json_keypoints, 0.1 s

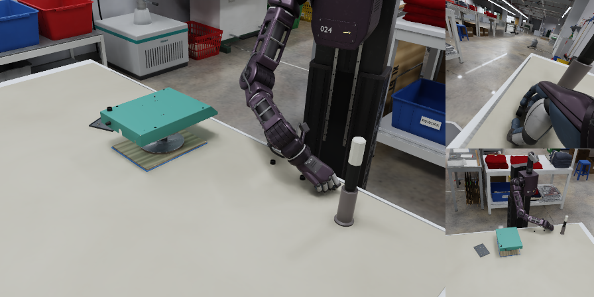R 397 107 -1, -42 11 -90, 26 97 0, 16, tips 14 19 91, 14 60 92, 5 36 62, -9 34 55, -18 33 50. Base. Camera 1391 361 705, -74 -43 -51, -51 86 1
{"arm": {"points": [447.2, 93.1, 106.6, 392.0, 89.5, -1.4, 401.2, 124.2, -1.3], "thumb": [14.0, 19.3, 90.5], "index": [13.9, 59.6, 91.7], "middle": [5.1, 36.1, 61.9], "ring": [-8.7, 34.2, 55.3], "little": [-17.9, 32.6, 50.2]}, "base": [0.0, 0.0, 0.000]}

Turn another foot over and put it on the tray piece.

{"arm": {"points": [447.8, 93.9, 105.2, 392.6, 90.4, -2.8, 401.9, 125.0, -2.7], "thumb": [14.0, 19.1, 90.4], "index": [13.8, 59.6, 91.8], "middle": [5.1, 36.3, 61.6], "ring": [-8.7, 34.3, 54.9], "little": [-17.8, 32.5, 50.2]}, "base": [-0.1, 0.0, 0.000]}
